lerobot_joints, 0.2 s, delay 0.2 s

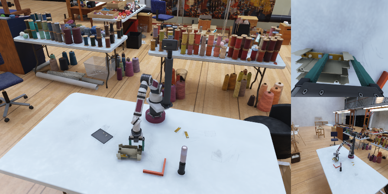R joints -41 43 101 -11 41 -26, 314 276 35, 1 0 -100, -84 54 0, 75. Camera 774 1251 1174, -40 -73 -55, -88 48 0
{"j1.pos": -41.3, "j2.pos": 43.5, "j3.pos": 100.6, "j4.pos": -10.7, "j5.pos": 41.1, "j6.pos": -26.0, "grip.pos": 94}

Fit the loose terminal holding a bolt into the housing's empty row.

{"j1.pos": -41.2, "j2.pos": 41.1, "j3.pos": 100.5, "j4.pos": -11.4, "j5.pos": 44.0, "j6.pos": -27.1, "grip.pos": 94}
